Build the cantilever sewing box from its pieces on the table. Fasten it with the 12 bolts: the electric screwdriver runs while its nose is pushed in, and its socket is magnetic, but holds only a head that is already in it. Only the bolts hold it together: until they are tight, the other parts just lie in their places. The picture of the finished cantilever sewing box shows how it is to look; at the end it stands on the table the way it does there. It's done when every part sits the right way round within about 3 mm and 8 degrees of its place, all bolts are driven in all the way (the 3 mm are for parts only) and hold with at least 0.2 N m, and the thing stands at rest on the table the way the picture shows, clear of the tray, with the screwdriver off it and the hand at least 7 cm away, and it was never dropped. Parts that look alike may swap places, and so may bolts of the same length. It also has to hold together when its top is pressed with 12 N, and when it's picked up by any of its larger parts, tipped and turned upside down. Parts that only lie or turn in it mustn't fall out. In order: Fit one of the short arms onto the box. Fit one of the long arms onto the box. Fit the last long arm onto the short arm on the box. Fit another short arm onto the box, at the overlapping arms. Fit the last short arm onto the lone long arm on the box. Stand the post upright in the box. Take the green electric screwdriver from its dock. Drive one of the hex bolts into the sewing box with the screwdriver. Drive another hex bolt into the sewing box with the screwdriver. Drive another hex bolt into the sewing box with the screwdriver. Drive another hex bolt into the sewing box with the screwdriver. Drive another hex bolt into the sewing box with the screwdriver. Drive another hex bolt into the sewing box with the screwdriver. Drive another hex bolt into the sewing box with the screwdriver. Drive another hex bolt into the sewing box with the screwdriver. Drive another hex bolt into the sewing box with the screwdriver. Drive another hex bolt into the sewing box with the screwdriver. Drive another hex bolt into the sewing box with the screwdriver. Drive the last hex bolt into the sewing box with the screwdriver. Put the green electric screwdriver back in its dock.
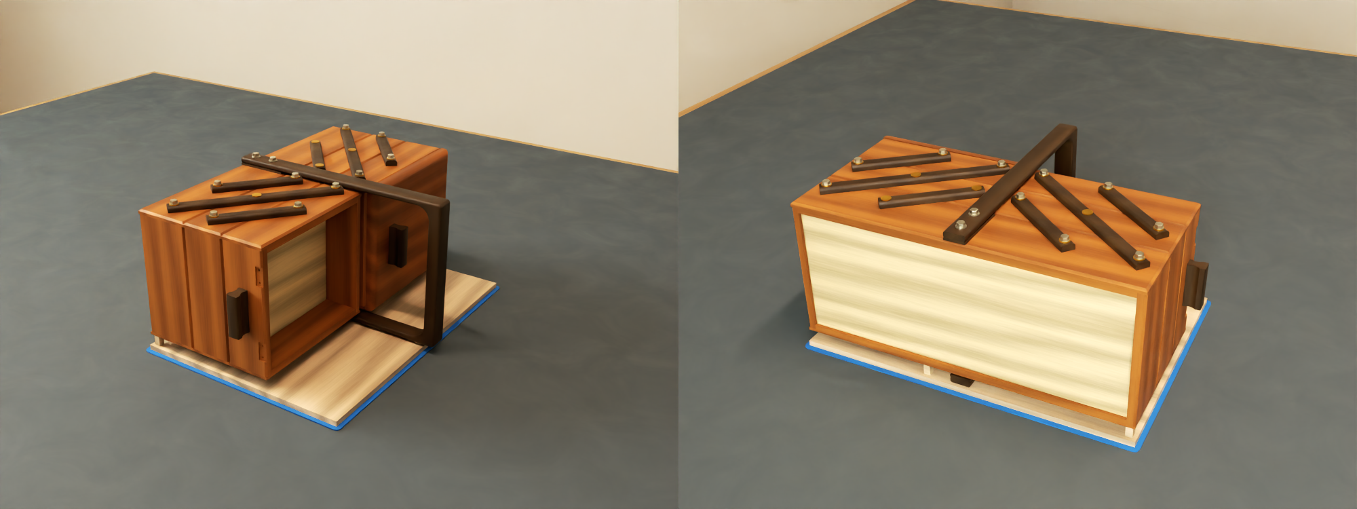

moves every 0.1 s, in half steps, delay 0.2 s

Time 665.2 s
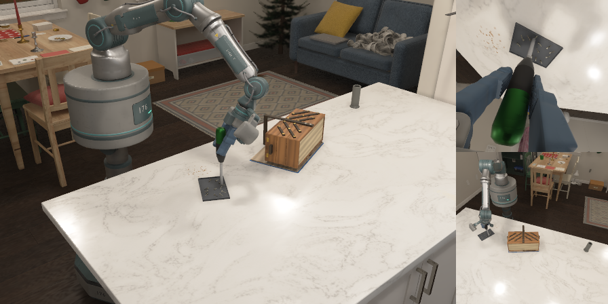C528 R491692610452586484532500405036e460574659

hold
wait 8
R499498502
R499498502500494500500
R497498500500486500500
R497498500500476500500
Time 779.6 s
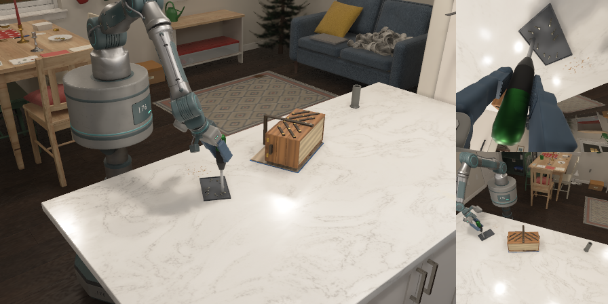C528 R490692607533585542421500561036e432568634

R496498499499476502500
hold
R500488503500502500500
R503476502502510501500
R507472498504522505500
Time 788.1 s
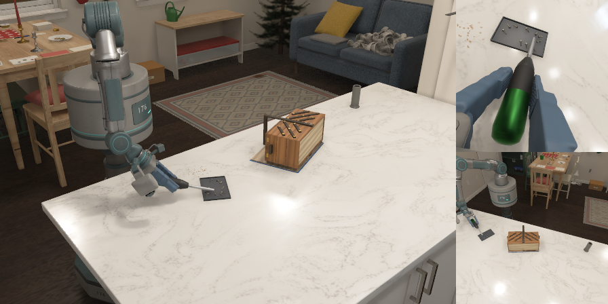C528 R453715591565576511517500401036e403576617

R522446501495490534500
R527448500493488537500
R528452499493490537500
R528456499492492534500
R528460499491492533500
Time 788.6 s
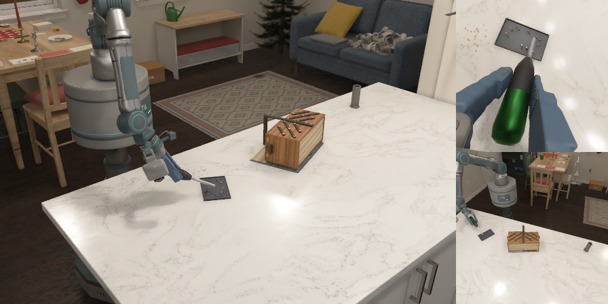C528 R458704591544589511523501403036e414561628

R529464501490490530500
R529466504490490530500
R532466506489490532500
R538464508488490536500
R549460514485488541500
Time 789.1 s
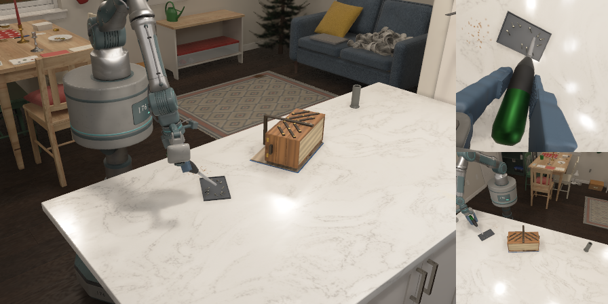C528 R465696591517598506531501405036e425555637

R556460519483488547500
R565462523478486551500
R567466527475486554500
R565476530476486549500
R557486527479488542500
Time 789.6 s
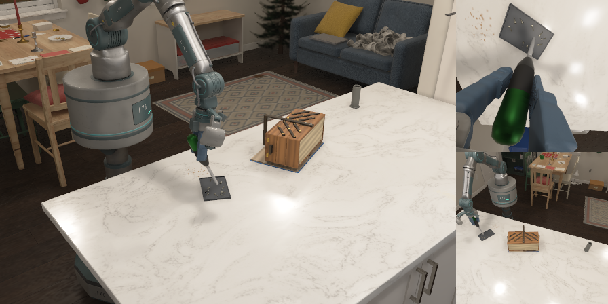C528 R479687594479597491541501409036e445560650

R539502521484490528500
R524510515490494517500
R508508509
hold
R498496503500500500500
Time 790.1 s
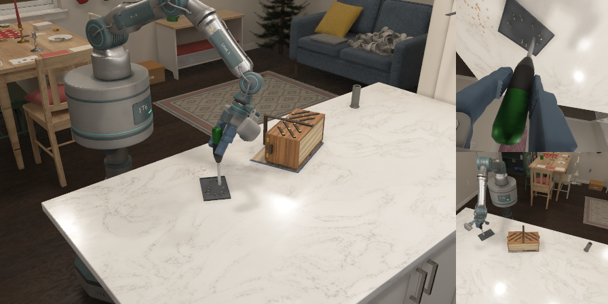C528 R490687599454585475548500412036e458571657

hold
hold
hold
hold
hold
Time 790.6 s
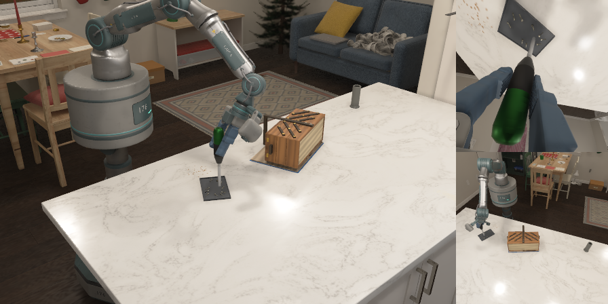C528 R490687599454585475548500412036e458572657

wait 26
R500496503
R504502498
R508508493
R508512489
R507512490
R502512497
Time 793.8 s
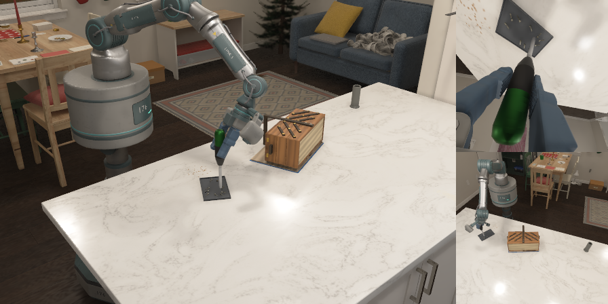C528 R492689598454585475548500412036e459575656

R502510501
hold
hold
hold
hold
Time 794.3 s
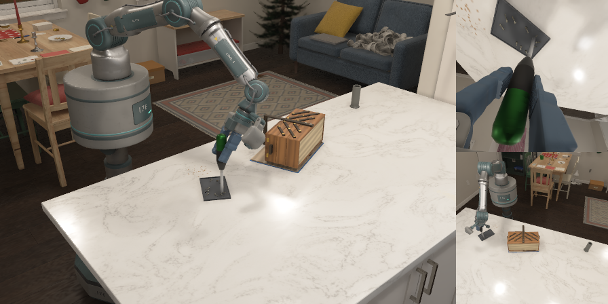C528 R492692597454585475548500412036e459578656

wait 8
R498498503500498500500
R499498504500490500500
R502498504500484500500
R502498504500478500500
R503498502500476500500
R503498502500474500500
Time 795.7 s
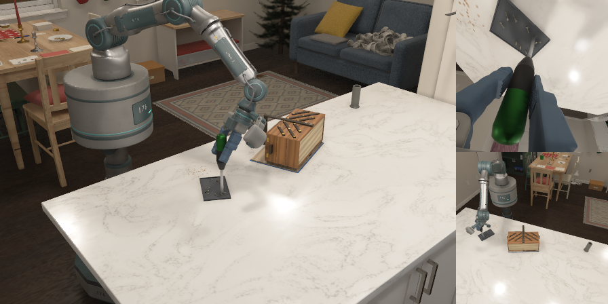C528 R493692597457585470556500417036e459576657

R502498504500478500500
R502498504
R499494502
R492484497505502496500
R482476491510506490500
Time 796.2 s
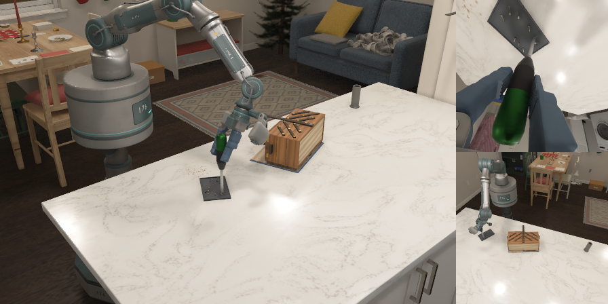C528 R494692597461585464568500426036e459573659

R466476485515512479500
R451490479521518471500
R436502475527522463500
R430512474531524458500
R428518477532524454500
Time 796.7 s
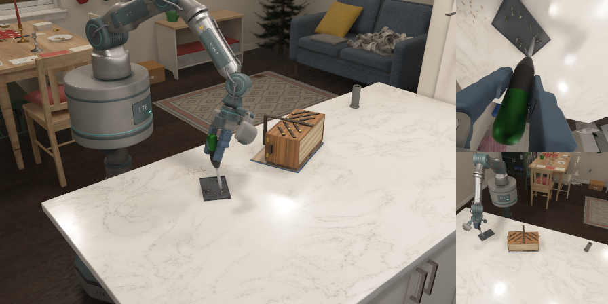C528 R485690593476595481559499419036e448563651

R430522481529524454500
R436520485524522458500
R443520493520520460500
R450522498517518463500
R453526500514518463500
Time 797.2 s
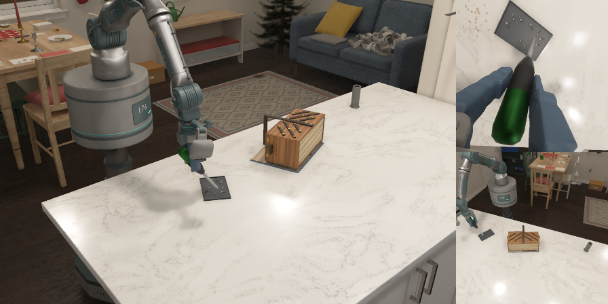C528 R469696588512599506542500409036e427559636

R458528504513516465500
R458530506512516464500
R462532512512516464500
R462536514511518461500
R464538518510518463500
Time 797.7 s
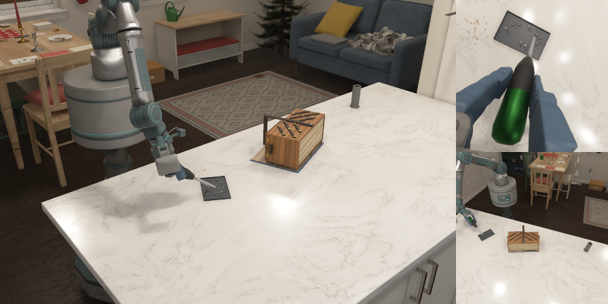C528 R458704588543590512528500404036e412564625

R468538516508516466500
R488536513505510476500
R503532510502506487500
R507518508
hold
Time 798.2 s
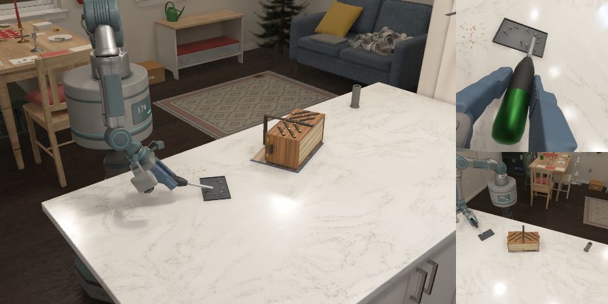C528 R453715591564576511516500401036e403576617

hold
hold
hold
R500496503
hold
hold
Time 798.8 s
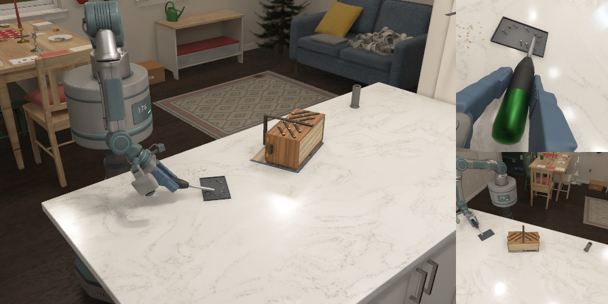C528 R453716591565576510516500401036e403577616

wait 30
R505498504
R515502503
R521506505
R522508504
R519504504
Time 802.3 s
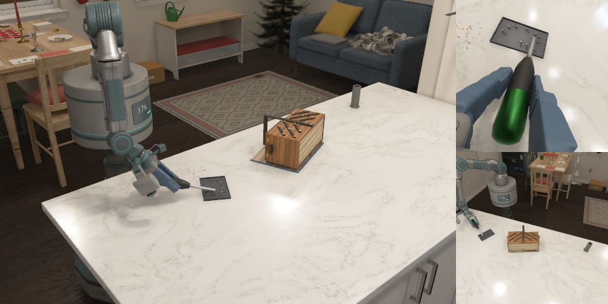C528 R456717592565576511516500401036e405579617

R519498504
R518496506
R520496507500500500500
R514496505
hold
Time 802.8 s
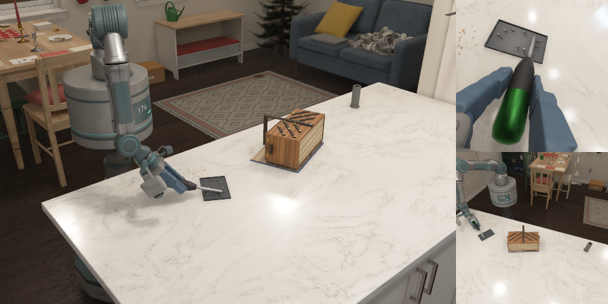C528 R461718592565575511516500401036e409580617

hold
hold
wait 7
R499496504
hold
R501496506
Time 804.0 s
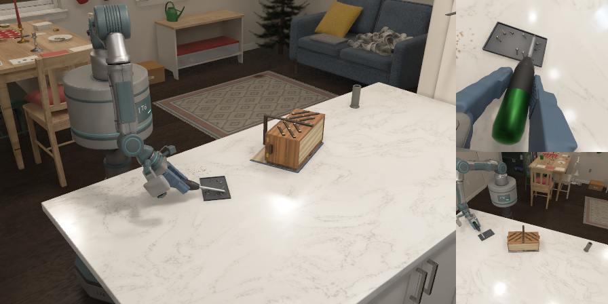C528 R462718593565575511516500401036e410580617

hold
hold
R500498503
hold
hold
hold
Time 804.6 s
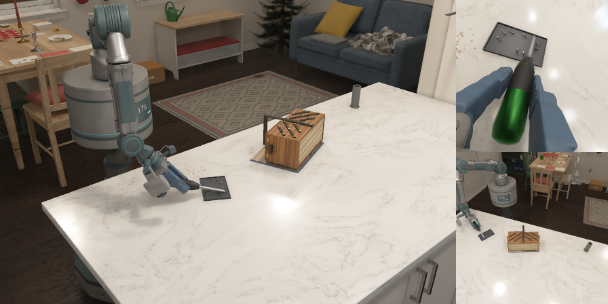C528 R462718593565575511516500401036e410580617

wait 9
R501496506
hold
hold
hold
hold
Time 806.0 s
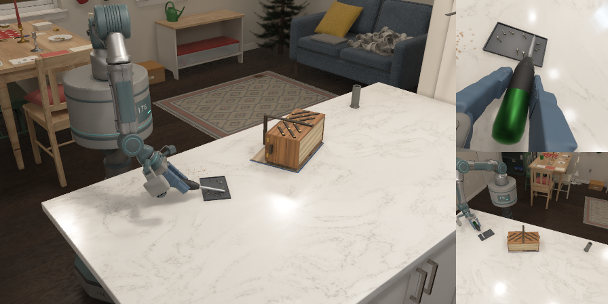C528 R462718593565575510516500401036e410580618

R500498503
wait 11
R501496506
hold
hold
hold
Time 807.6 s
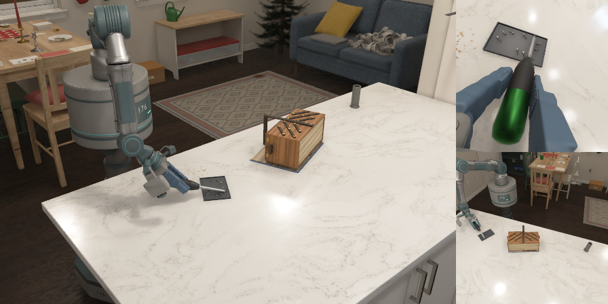C528 R462718593565575510516500401036e410580618

hold
R499498504
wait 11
R500498503
R502500504
R502502504
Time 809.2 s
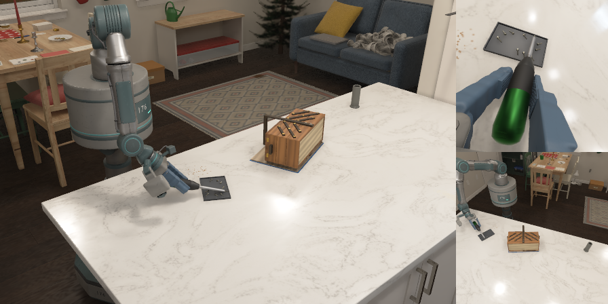C528 R462718593565575511516500401036e410580617

R504502505
hold
hold
R504500505
hold
R505500504
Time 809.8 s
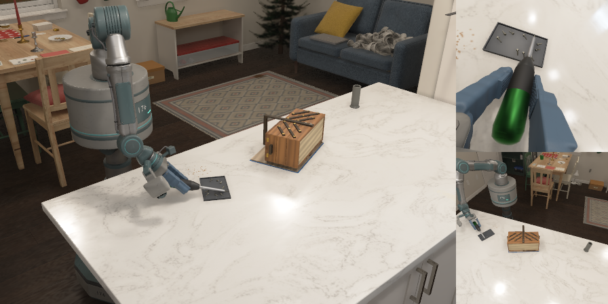C528 R463718593566574511516500401036e410581617

hold
R502500504
R502500504
hold
hold
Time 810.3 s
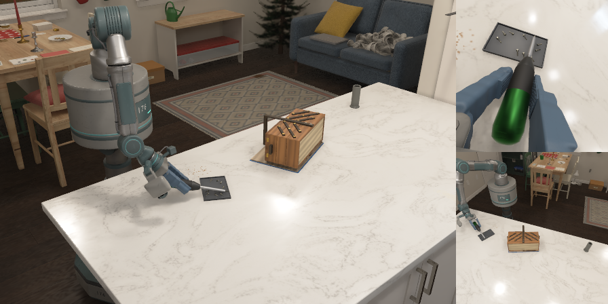C528 R463719593566574511516500401036e410581617

R504500505
R505500504
hold
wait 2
R504500505
hold
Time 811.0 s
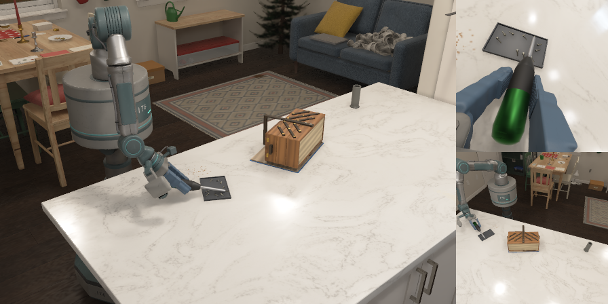C528 R463719593566574511516500401036e410581617

hold
hold
hold
hold
hold
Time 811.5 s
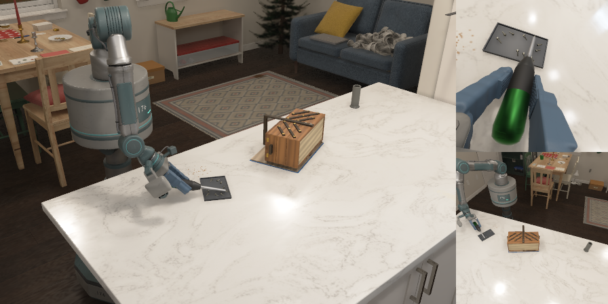C528 R463719593566574511516500401036e410581617

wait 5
R494492501
R486480499
R472474497
R461472496
R456478492
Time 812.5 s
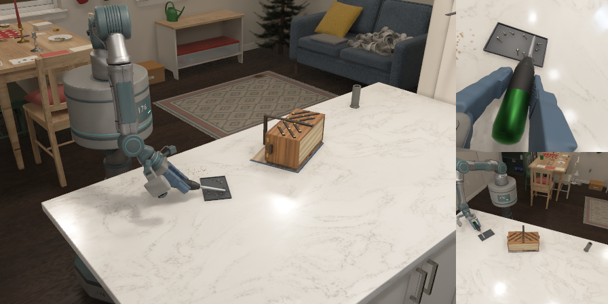C528 R462717593565575511516500401036e409578618

R459486492
R472492497
R487494501
hold
hold
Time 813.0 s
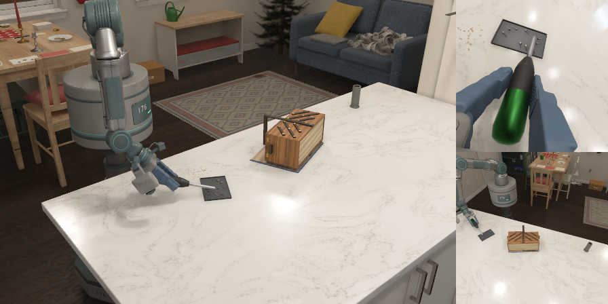C528 R453714591565575511516500401036e403576617

hold
hold
hold
hold
hold
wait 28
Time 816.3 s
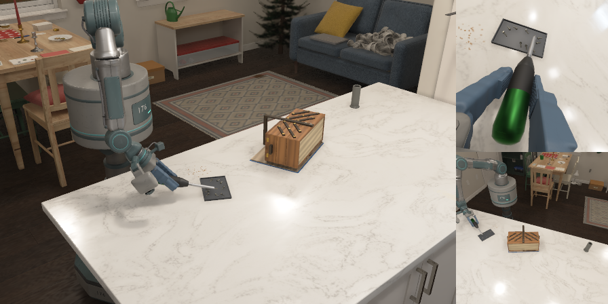C528 R453714591565575511516500401036e403576617

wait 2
R498492503
R502472504497498500500
R510446507494494498500
R523428509487484498500
R535428513481474496500
R547436510474464495500
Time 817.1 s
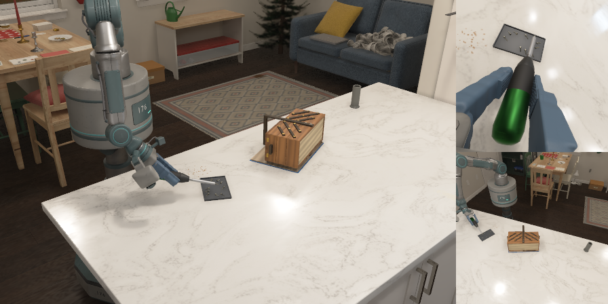C528 R455706592565575510521495402036e404569620

R556444509470456493500
R561448508468452494500
R563448509466452492500
R567448514464452491500
R569448518465450490500
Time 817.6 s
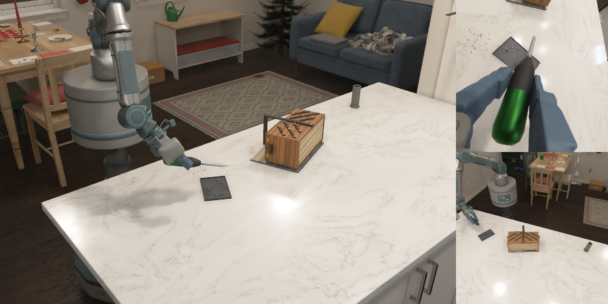C528 R470692594564576514554470421036e411560627

R572448523467450491500
R574450527467450491500
R574450534465450490500
R573450539465450490500
R574448542468450489500
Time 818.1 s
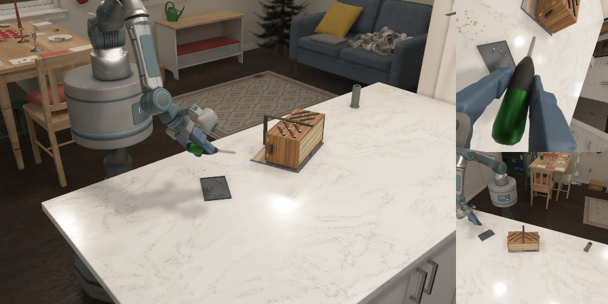C528 R488681600562576519576446464036e421554636

R575450543468448489500
R575452547468448489500
R574452552468448489500
R571450559469450488500
R570450564469450488500
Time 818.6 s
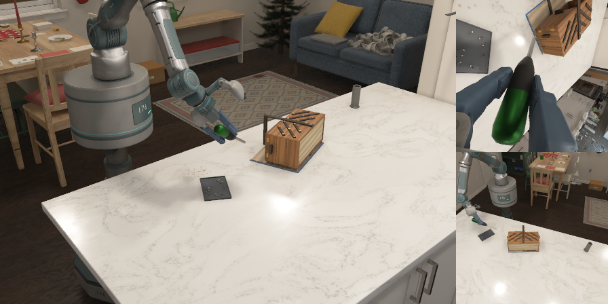C528 R508669611559577525575437517036e429549645

R568454567469448488500
R568456570471448486500
R563460573471448486500
R556460579471448486500
R552458581471446486500
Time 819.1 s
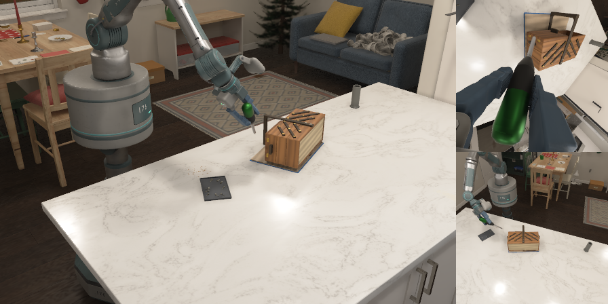C528 R525659628555578530549441563036e437545656

R551460582473446485500
R547466584473446485500
R543468586473448485500
R539468588473448485500
R537468589473446485500
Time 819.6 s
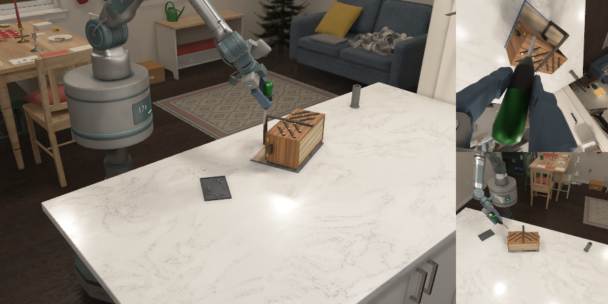C528 R538651648549580535506457590036e442542668

R535472588473446485500
R533476586475446484500
R529480586475446484500
R526484586476446485500
R526486583478450486500
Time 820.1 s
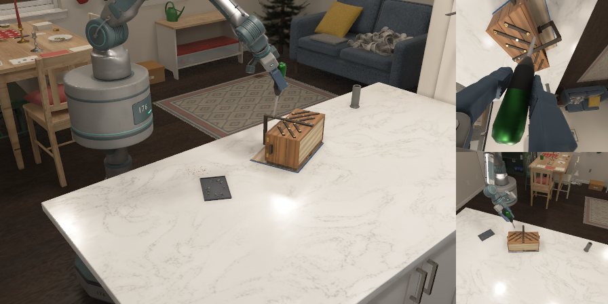C528 R547646670542582538458481589036e447540679

R526492579481454486500
R530502571485462489500
R530514564490470493500
R522526544495482496500
R512532521
